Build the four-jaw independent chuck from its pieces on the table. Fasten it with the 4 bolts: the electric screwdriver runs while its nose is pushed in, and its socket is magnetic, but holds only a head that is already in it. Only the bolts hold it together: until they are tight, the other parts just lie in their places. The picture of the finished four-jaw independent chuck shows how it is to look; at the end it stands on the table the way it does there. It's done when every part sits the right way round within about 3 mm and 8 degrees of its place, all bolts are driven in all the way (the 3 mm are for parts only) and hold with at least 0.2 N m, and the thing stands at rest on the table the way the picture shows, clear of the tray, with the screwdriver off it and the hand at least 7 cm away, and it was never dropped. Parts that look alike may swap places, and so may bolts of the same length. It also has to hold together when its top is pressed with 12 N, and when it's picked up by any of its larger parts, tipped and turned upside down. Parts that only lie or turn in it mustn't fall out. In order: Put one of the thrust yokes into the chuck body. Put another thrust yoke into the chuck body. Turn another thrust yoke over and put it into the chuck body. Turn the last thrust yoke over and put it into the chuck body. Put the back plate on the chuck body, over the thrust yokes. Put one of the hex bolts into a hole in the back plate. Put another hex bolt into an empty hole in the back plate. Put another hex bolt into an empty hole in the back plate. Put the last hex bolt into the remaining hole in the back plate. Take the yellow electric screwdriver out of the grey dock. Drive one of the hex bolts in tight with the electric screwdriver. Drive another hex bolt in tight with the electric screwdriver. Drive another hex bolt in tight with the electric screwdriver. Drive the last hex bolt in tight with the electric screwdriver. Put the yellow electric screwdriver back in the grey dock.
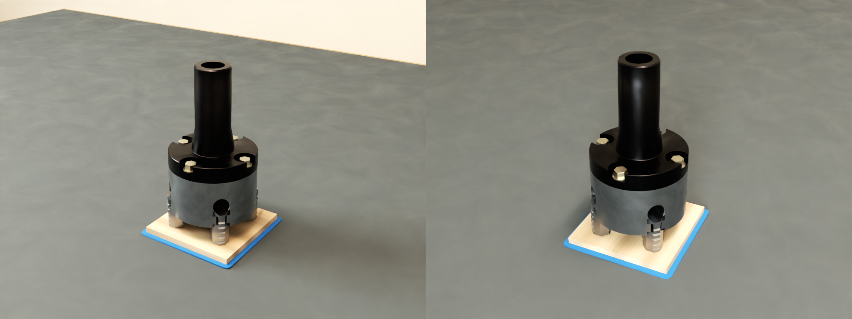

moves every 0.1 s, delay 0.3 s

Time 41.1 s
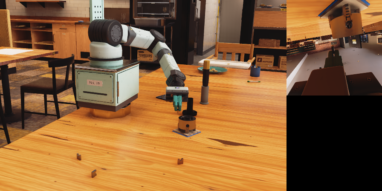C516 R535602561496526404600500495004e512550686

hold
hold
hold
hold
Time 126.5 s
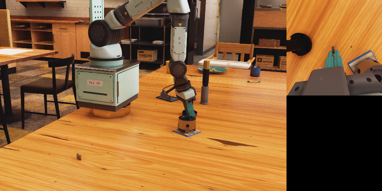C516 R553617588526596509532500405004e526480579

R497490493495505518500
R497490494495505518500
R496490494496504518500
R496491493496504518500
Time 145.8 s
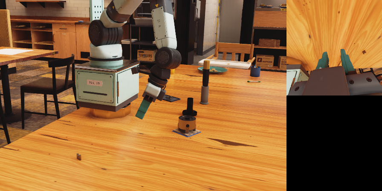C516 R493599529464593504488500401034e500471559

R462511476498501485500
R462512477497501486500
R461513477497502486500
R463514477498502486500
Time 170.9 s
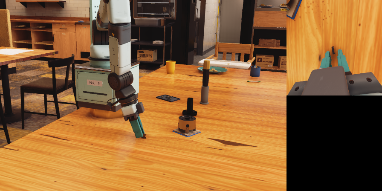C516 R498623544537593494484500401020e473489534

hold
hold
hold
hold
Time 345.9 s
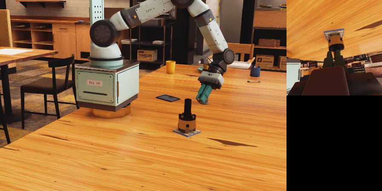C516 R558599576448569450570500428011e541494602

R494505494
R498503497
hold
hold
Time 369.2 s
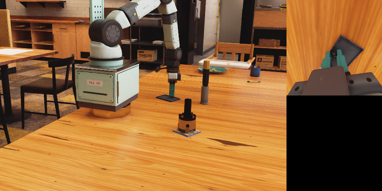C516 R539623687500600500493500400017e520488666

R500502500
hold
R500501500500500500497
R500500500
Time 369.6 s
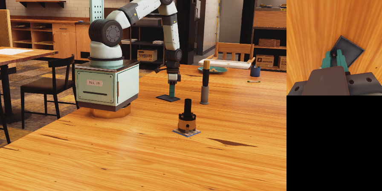C516 R539624687500600500492500400017e521489666

hold
hold
hold
hold
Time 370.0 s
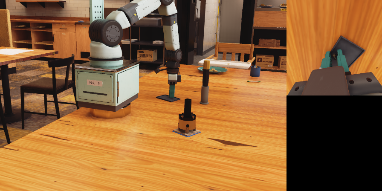C516 R539624687500600500492500400016e521489666

hold
hold
hold
R500500500500499500484
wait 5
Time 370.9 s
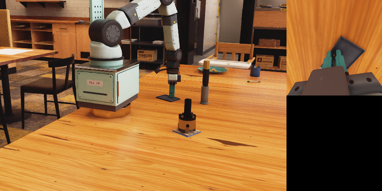C516 R539624687500600500493500400011e521489666

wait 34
R500499500
R500496500
R499493500500502500500
R498490500500504500500
R498490499500507500500
R498491498500511500500
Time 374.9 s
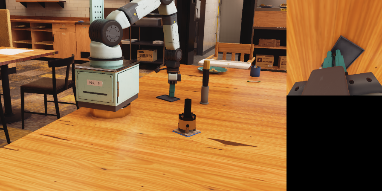C516 R539623687500600500491500400011e520487666

R497493497500514500500
R497496497500516500500
R496498497500517500500
R496499497500517500500
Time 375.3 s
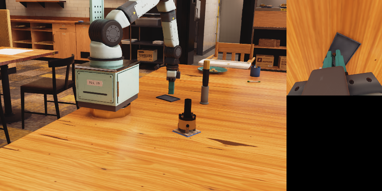C516 R538619686500600500476500403011e518484665

R496500497500517500500
R496501497499517500500
R496501498500517500500
R496502498500517500500
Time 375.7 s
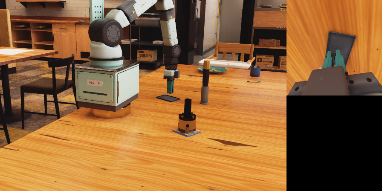C516 R536618685500600501452500412011e516483667

R497504497500515500500
R497507497500514500500
R497509498500511500500
R498509499500507500500
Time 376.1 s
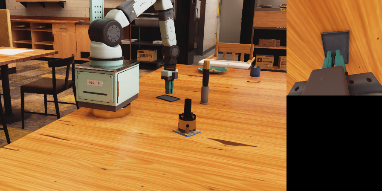C516 R535619684500600500432500427011e514483668

R499508499500504500500
R500506500
R500504500
R500502500500500500514
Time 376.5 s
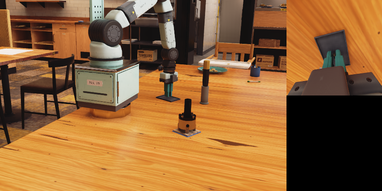C516 R534623683500600500423500436011e515486670

R500500500500500500506
hold
hold
hold
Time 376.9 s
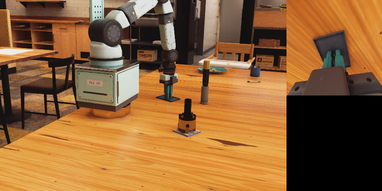C516 R534624683500600500423500436023e516487670

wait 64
R500498500
R500496500501500501500
R500493500503500502500
R501490499505500504503
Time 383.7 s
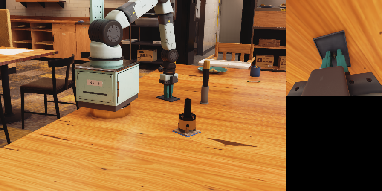C516 R534624683500600500423500436017e516487670

R502489498509500507500
R503490498511501509507
R502492497512501510500
R502493497513500511507
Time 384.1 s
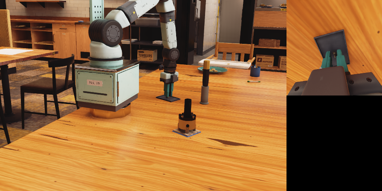C516 R534620683495600506423500436020e522484660

R503494496513501511500
R503494496513501510505
R502495496513501510500
R502497497513501510500
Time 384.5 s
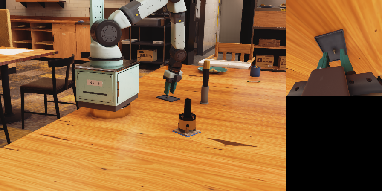C516 R535617682481595524423500437033e535486637

R502499498513501510500
R502501498511500508500
R501504498508500506500
R501506498505500504505
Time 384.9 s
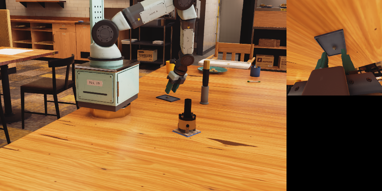C516 R536615680467585541422500438038e543495616

R500506499503500502500
R500505500
hold
R500501500500500500497
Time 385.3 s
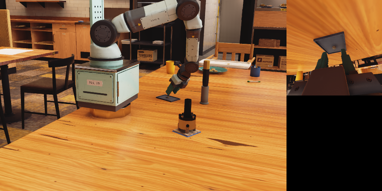C516 R537617679461577550422500438038e545503609

hold
hold
hold
hold
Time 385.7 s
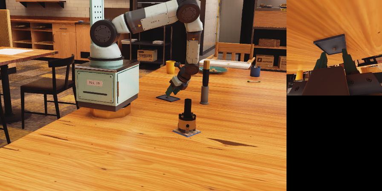C516 R537618679461577551422501438043e545504609

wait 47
R500500500500500500503
R499500500501500501500
R499500501502500502494
R498500502504500504500
R496501504507500506486e504522482
R495502507510500508500
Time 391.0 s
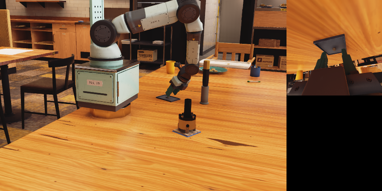C516 R537618679460576551422500438043e546505608

R494502508512500509495
R495502507512500508500
R496502506510500507500
R497504504507500506500
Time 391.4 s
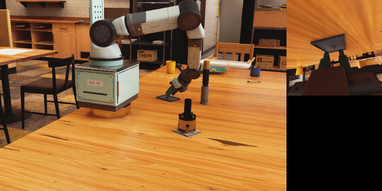C516 R535618682453565560422500438022e548517600

R498505503504500504497
R499505502502500502507
R500504501
R500503500
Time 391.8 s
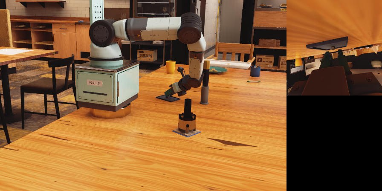C516 R533620684446551567422500438019e548527596

R500503500
hold
hold
R500500500500500500481
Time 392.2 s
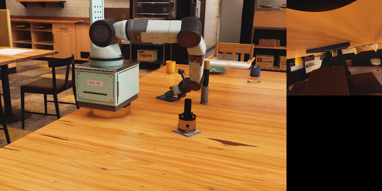C516 R533621684446550568422500438019e548528596

hold
hold
hold
hold
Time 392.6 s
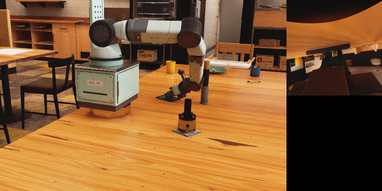C516 R533622684446550568422500438011e548529596

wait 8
R500499500
R500496500
R500492497500500499500
R501487491498500498500
R501482482495500496500
R501478471492499494500
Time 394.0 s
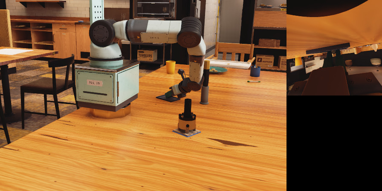C516 R533621684446550568422500438011e548527596

R500475462489499491500
R500476456487499490500
R500480452487499489500
R499482450486499489500
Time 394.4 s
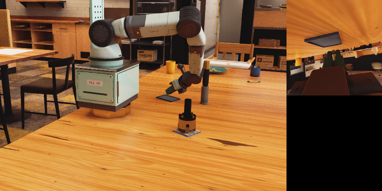C516 R534612674450560562422501437011e544508592

R498483449485499489500
R498485450486499489500
R500486449486499488500
R501489450485499488500
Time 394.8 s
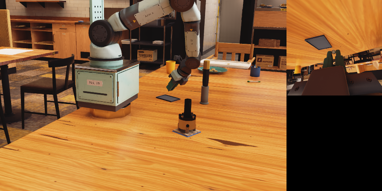C516 R534603653462579548422501437011e533483591

R502490449485499488500
R501491449485499488500
R500493448485499488500
R499495449485499488500
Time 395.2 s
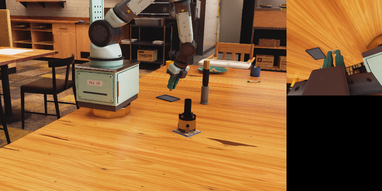C516 R534598631478593529423502436011e520467594

R499496448485499488500
R499498447485499487500
R500500448486500487500
R500502449486500488500
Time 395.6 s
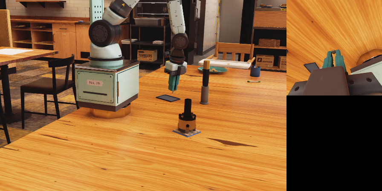C516 R534595609496600508424502434011e511458600

R501504450486499489500
R504505456488499490500
R506505464491500492500
R508505474494500496500e515512501
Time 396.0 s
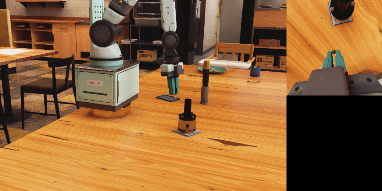C516 R534595586514598488425503434011e513458605

R508505483497500498500
R505504491
R502502496
hold
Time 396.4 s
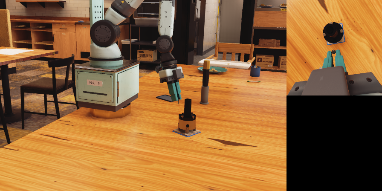C516 R537597572524595478426503433011e518462605

R501500500
hold
hold
hold
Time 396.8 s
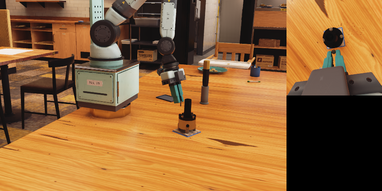C516 R538597571524594477426503433011e519463604

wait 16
R500501499
R501504499
R501507499
R501509498
R501511497
R501512497
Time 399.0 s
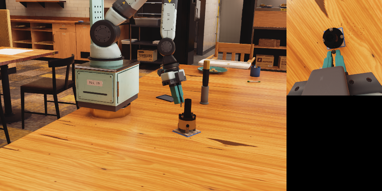C516 R538599570524594477426503433011e520465604

R502511498
R502509498
R501507499
R501505500
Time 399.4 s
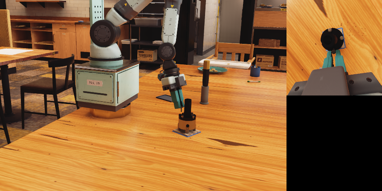C516 R538604569524594477426503433011e525469602

R501503500
hold
R500502499
hold
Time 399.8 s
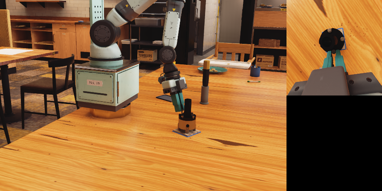C516 R539606569524594477426503433011e527472601

R500502499
hold
hold
hold
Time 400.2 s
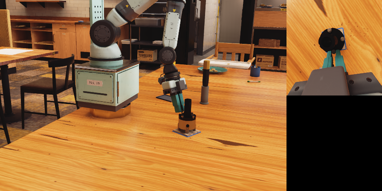C516 R539607569524594478426503433011e527472601

hold
hold
R501501499
R501503500
R500504500499500500514
R500502500499499500506
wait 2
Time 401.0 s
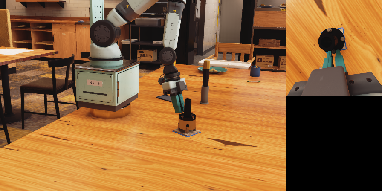C516 R539608569524594477426503433011e528473602

hold
R500499501
R499496502500500500503
R497492504
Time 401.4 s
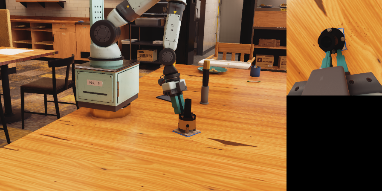C516 R539608569524594477426502433017e529474602

R495489506500500500505
R493487508
R493487508
R495491505
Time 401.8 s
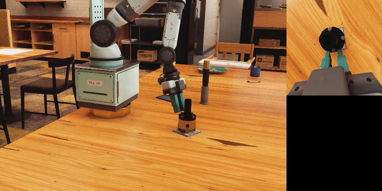C516 R538606570524594477426503433024e526470603

R497494503
hold
R500499500500500500505
hold
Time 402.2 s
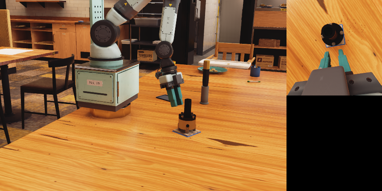C516 R536601573524594477426503433024e522466606

hold
R500500500500500500497
hold
hold
